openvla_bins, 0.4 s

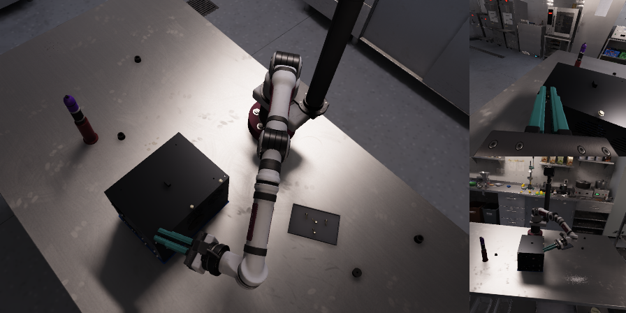R -176 191 891, -86 -22 45, 43 -79 43, 8. Camera 1078, 4 -48 -88

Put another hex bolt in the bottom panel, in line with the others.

127 129 132 128 128 128 1
